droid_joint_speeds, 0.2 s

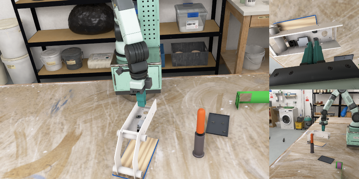R joints 8 28 20 123 -15 31 -50, 391 35 969, 1 3 -100, -96 29 0, 6. Camera 1247 88 1579, -84 -8 -54, -4 100 -8

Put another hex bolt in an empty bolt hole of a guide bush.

[-0.08, 0.32, -0.14, 0.02, -0.09, -0.37, 0.07, 1.00]
